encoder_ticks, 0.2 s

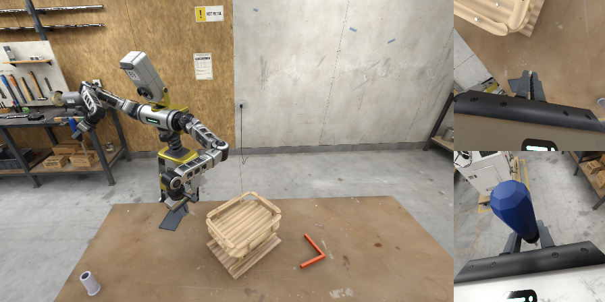R joints 139 46 -123 130 -102 108 -54, 403 -305 438, 43 -67 -60, -84 -54 0, 32. L joints 63 70 -60 83 -97 103 -90, 409 466 235, -18 -1 -98, 97 -17 -17, 6. Torso joints 477. Base. Camera 880 1003 944, -72 -47 -51, -52 85 -4
3631,2569,652,3525,882,3280,1438,32,2770,2849,1361,2988,943,3224,1027,6,477,0,0,2048

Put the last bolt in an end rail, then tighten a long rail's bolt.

3631,2569,653,3525,884,3282,1438,22,2774,2907,1358,3033,854,3194,1055,0,477,0,0,2048
